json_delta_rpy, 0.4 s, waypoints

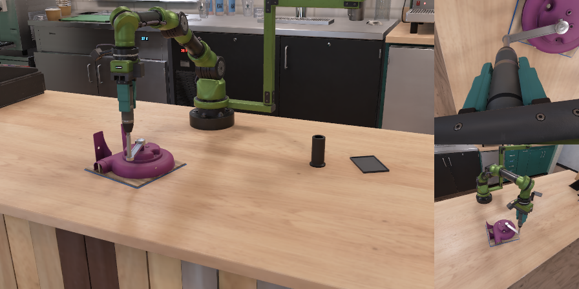R 574 38 234, 9 1 -100, -97 -25 -9, 33. Camera 1647 825 614, -84 -41 -36, -43 90 -2

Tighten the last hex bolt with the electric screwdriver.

{"arm": {"position": {"x": -0.1, "y": 0.0, "z": -5.3}, "rotation": {"roll": 0.0, "pitch": 0.4, "yaw": -0.1}, "grip": 0.00}}
